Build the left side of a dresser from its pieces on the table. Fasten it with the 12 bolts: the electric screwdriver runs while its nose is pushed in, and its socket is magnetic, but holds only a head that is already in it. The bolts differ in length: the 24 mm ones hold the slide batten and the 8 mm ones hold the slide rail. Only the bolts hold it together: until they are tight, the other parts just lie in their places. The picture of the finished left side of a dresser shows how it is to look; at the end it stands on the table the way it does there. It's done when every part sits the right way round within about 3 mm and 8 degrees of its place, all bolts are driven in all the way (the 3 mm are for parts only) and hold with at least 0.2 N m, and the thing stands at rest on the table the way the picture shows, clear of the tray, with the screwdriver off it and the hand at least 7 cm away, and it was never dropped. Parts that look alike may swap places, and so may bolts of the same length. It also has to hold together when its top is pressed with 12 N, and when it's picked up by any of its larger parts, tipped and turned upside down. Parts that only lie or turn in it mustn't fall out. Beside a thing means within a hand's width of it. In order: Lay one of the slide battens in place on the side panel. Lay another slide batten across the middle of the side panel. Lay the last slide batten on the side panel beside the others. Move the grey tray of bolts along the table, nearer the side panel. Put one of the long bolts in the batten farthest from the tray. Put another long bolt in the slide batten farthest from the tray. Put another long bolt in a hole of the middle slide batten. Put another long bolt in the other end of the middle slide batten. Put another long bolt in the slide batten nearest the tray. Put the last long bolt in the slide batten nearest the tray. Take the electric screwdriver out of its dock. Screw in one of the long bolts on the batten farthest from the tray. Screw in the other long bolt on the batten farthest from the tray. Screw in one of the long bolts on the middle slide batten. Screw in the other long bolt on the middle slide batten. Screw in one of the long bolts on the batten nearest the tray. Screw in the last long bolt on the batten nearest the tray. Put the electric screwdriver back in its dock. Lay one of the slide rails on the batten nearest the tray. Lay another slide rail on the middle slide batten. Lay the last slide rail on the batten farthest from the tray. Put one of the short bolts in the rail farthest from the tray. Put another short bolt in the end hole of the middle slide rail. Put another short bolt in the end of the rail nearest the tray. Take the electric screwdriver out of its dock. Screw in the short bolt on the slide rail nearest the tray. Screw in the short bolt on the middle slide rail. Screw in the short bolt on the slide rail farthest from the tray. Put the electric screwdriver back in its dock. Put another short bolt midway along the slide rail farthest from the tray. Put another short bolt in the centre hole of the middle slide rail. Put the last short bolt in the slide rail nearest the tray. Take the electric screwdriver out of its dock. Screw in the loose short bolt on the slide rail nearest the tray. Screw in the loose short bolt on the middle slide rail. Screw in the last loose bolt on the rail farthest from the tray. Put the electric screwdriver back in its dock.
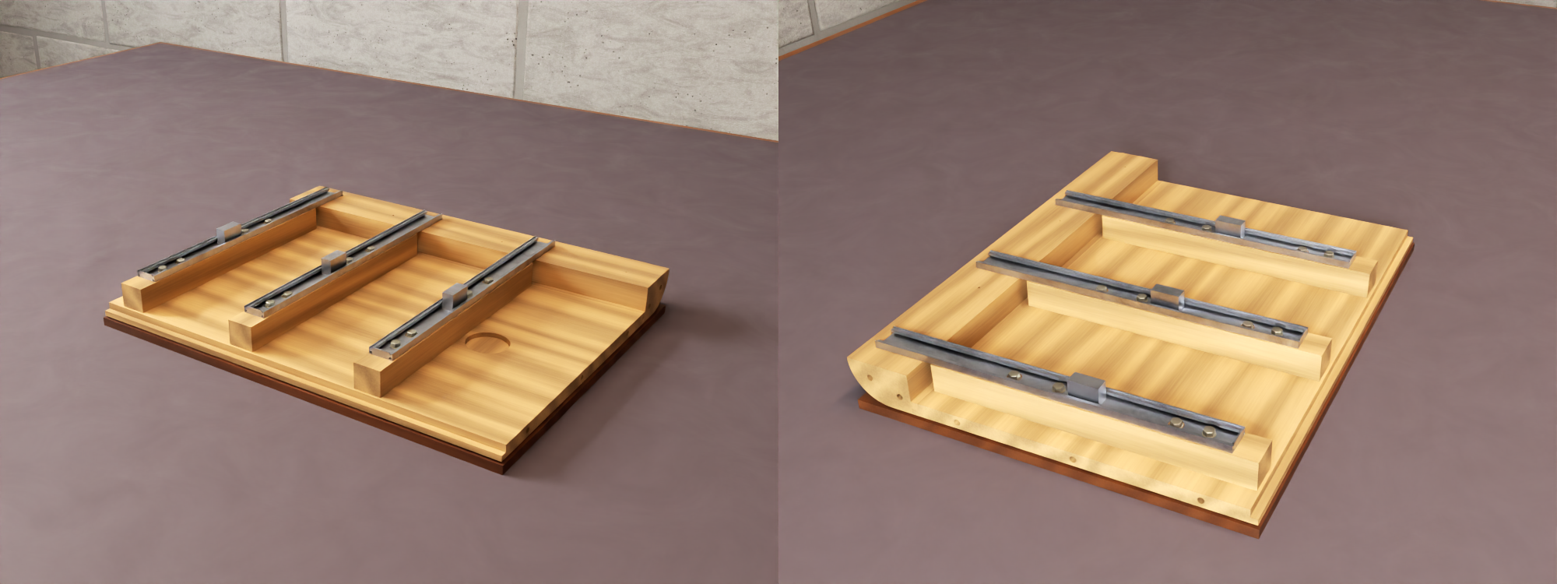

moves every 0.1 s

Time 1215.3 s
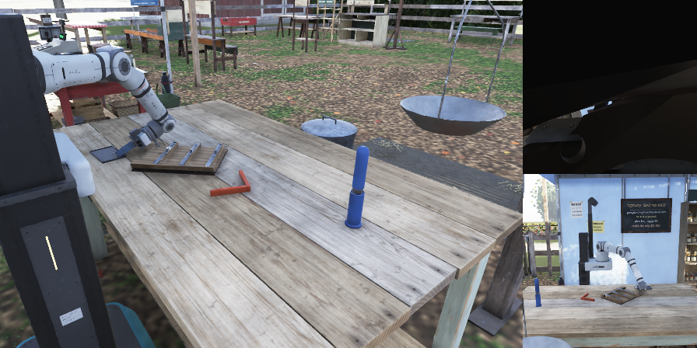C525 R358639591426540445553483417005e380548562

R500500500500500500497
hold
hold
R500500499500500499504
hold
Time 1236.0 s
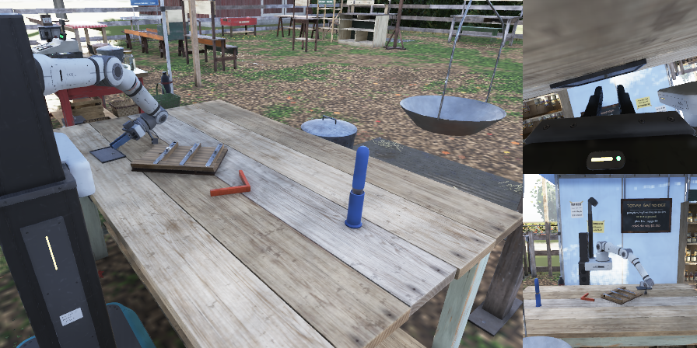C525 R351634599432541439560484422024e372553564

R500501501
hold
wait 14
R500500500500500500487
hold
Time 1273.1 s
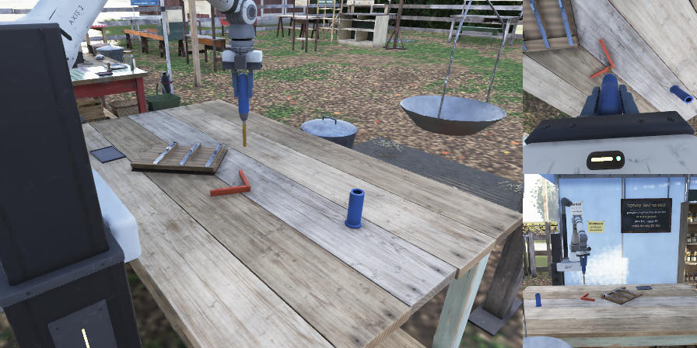C525 R486566530500600500599500488032e434470462

R457504531
R457505531
R457507531
R457508531
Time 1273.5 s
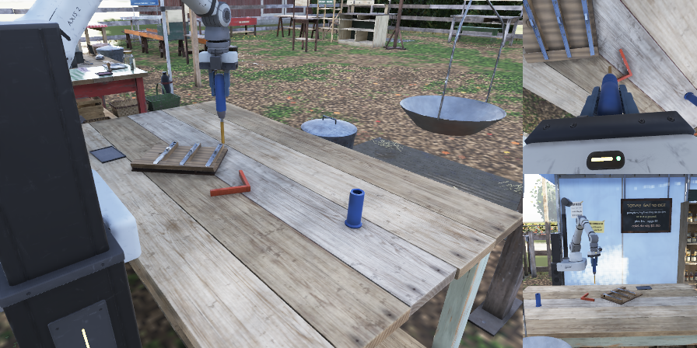C525 R467569543500600500599500488032e426472469

R458508531
R458508531
R457510530
R457510530
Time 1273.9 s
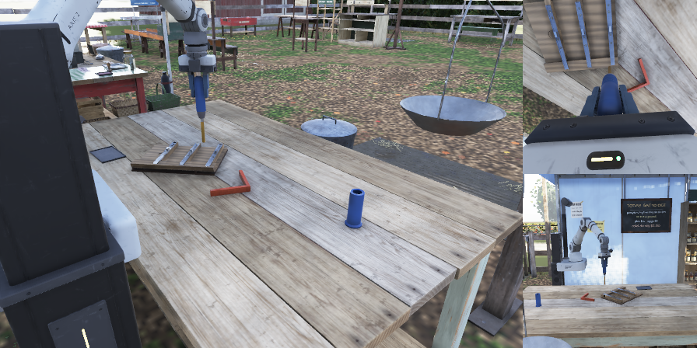C525 R449573557500600500599500488032e419477477

R458511530501500501500
R458512530
R458512530
R458512530
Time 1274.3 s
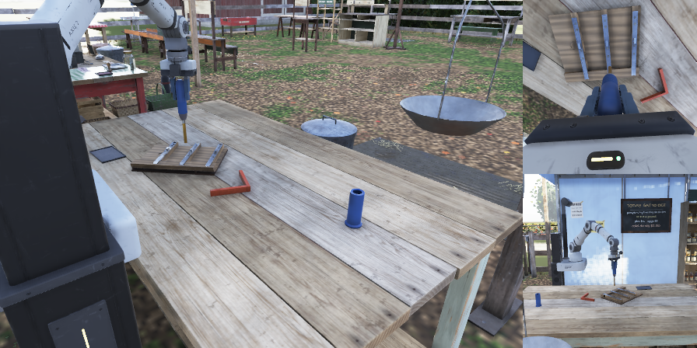C525 R433578568500600500599500488032e411485486

R458513530
R462512528
R466510524
R475507518
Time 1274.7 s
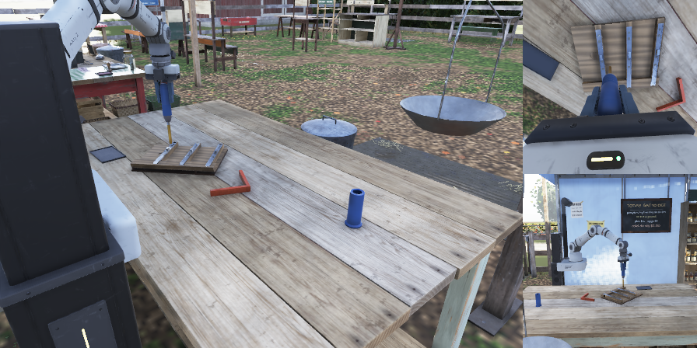C525 R415584581500600500599500488032e403496495

R484504511
R493501505
R498499501
R500499500
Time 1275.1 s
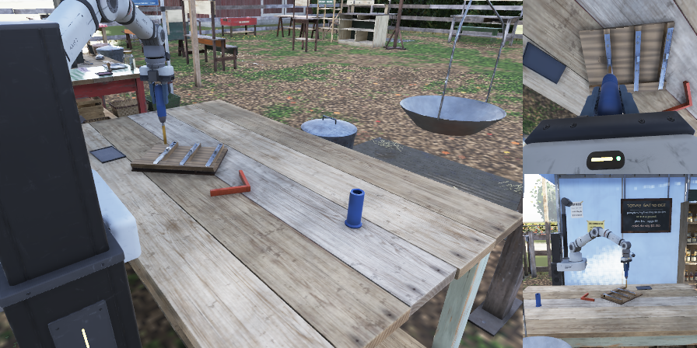C525 R409586586500600500599500488032e401499497

hold
hold
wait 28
R500500499
R500502499
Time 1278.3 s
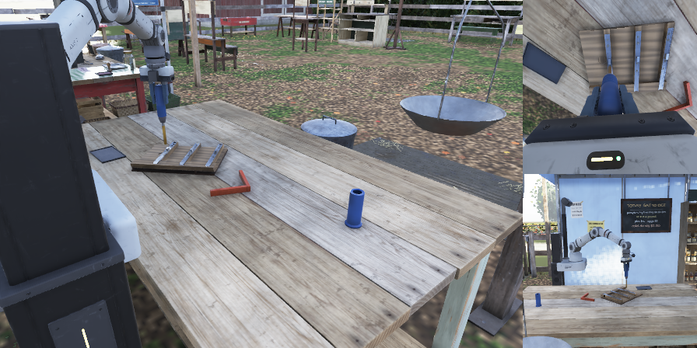C525 R409586586500600500599500488032e401499497

R500504499
R501507499
R501508499
R500506500
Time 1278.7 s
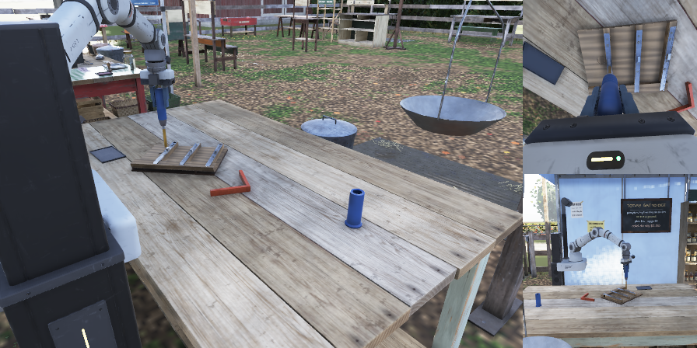C525 R409589585500600500599500488032e401500497

R500504500
R500503500
R500503500
R500502500
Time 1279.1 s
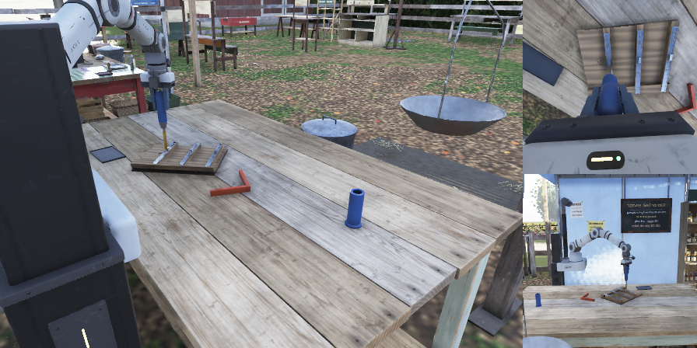C525 R409591585500600500599500488032e401502498

R500502500
R500502500
R500501500
R500501500
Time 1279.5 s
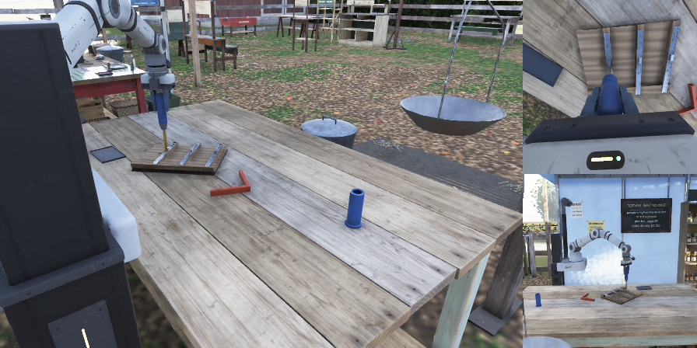C525 R409593586500600500599500488032e401502498

hold
hold
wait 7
R500500499
R499499498
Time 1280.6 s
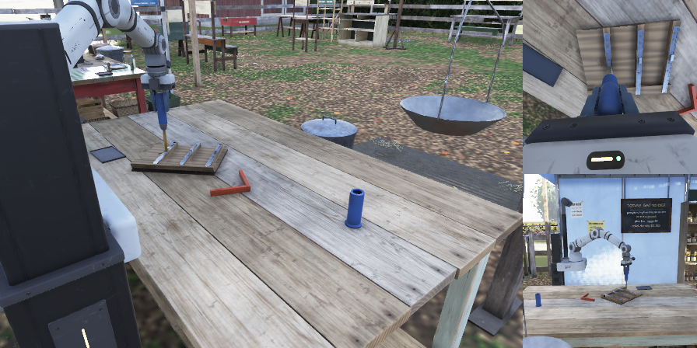C525 R409593586500600501599500488032e401502498

hold
R499499498
hold
hold
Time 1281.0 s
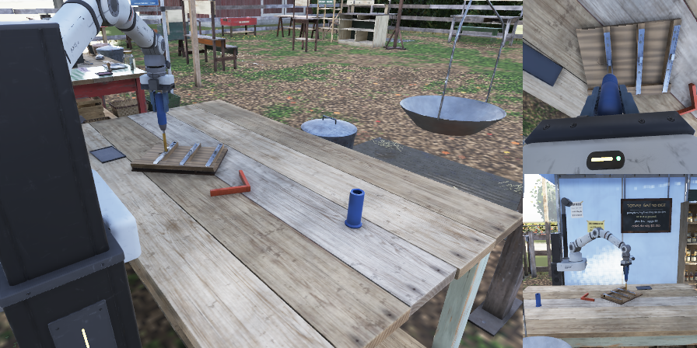C525 R409593585500600501599500488032e401501498

hold
R500499499500495500500
R500499500500485500500
R500498500500478500500
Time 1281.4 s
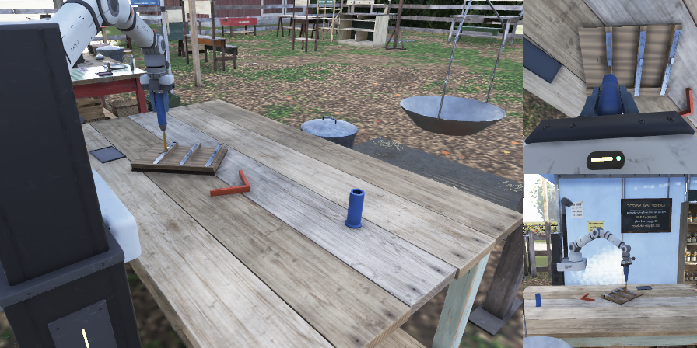C525 R409593585500600501600500498032e401501498

R500499500500475500500
R500499500500474500500
R500499500500475500500
R500499500500475500500
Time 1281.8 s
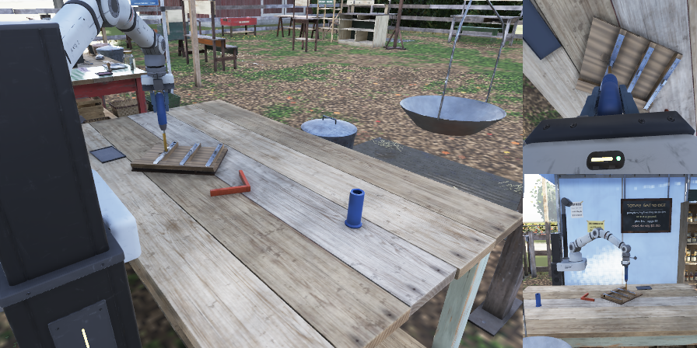C525 R409593585500600500595500531032e401502498

R500499500500475500500
R500498500500475500500
R500498500500475500500
R501499500500474500500
